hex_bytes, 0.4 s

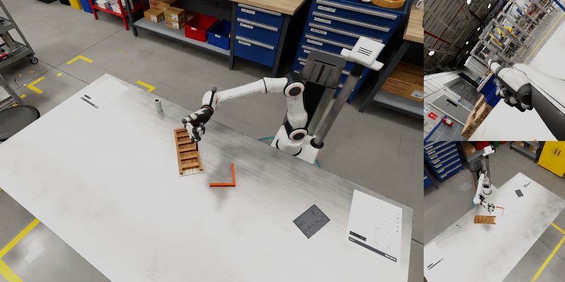R -38 791 650, 34 -3 -94, -94 -7 -34, 0, tips 92 135 113, 32 55 90, 8 51 81, -17 51 72, -40 58 90. Base. Camera 1847, 0 78 63, 100 0 0

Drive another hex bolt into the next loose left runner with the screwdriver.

7138CC6BE7C887C7F7FFF800800800800800800800800800800800800800800800800800800
